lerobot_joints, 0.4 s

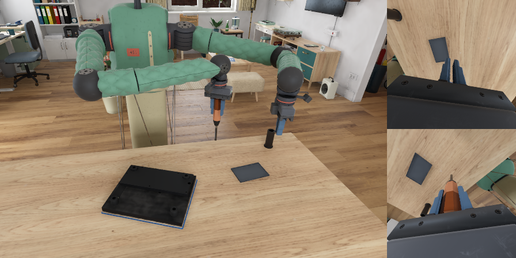R joints 83 -2 -86 98 -97 95 -49, 580 315 260, 1 0 -100, -53 -85 -1, 31. L joints 72 64 -68 97 83 -96 105, 784 506 263, 0 0 -100, 97 -26 0, 8. Torso joints 706. Base. Camera 1530 20 758, -84 17 -51, 19 98 1
{"right_j1.pos": 83.4, "right_j2.pos": -1.7, "right_j3.pos": -86.0, "right_j4.pos": 97.6, "right_j5.pos": -96.9, "right_j6.pos": 94.7, "right_j7.pos": -49.3, "right_grip.pos": 29, "left_j1.pos": 72.0, "left_j2.pos": 64.5, "left_j3.pos": -67.7, "left_j4.pos": 96.5, "left_j5.pos": 82.5, "left_j6.pos": -96.5, "left_j7.pos": 105.0, "left_grip.pos": 7, "t1.pos": 705.8, "forward.pos": 0.0, "left.pos": 0.0, "turn_left.pos": 0.0}

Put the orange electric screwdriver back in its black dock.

{"right_j1.pos": 83.7, "right_j2.pos": -6.0, "right_j3.pos": -86.0, "right_j4.pos": 98.2, "right_j5.pos": -96.4, "right_j6.pos": 95.2, "right_j7.pos": -44.4, "right_grip.pos": 0, "left_j1.pos": 72.0, "left_j2.pos": 64.4, "left_j3.pos": -67.7, "left_j4.pos": 96.5, "left_j5.pos": 82.5, "left_j6.pos": -96.5, "left_j7.pos": 105.0, "left_grip.pos": 8, "t1.pos": 705.7, "forward.pos": 0.0, "left.pos": 0.1, "turn_left.pos": 0.0}
